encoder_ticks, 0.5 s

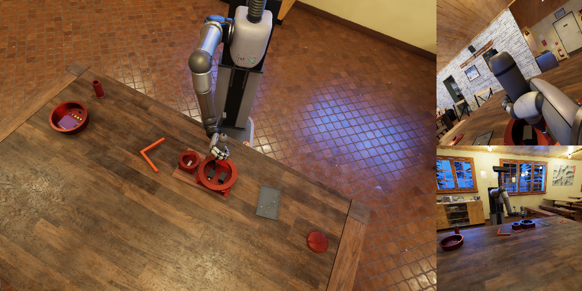R joints 105 6 12 102 -24 84 67, 569 -19 164, 53 84 -9, 84 -51 20, 0, tips 13 40 101, 17 47 104, 4 47 103, -10 46 102. Torso joints 772. Base. Camera 1151 -87 1168, -52 2 -85, -13 99 10
3247,2119,2185,3211,1771,3004,2810,0,13,40,101,17,47,104,4,47,103,-10,46,102,772,0,0,2048

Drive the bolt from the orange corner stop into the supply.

3283,2138,2188,3200,1772,2884,2871,0,16,45,99,17,41,101,4,47,103,-10,46,102,772,0,0,2048
